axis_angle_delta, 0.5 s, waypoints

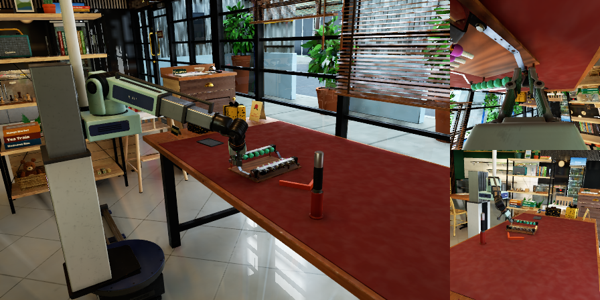R 495 -390 62, 28 52 -80, -90 43 -4, 13. Base. Camera -264 -1641 593, 46 83 -31, 87 -50 -4

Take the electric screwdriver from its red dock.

position: -0.4 -11.4 9.4; rotation: -0.86 0.50 -0.08 7.2; gripper: 4.6
base: 0.0 0.0 0.0
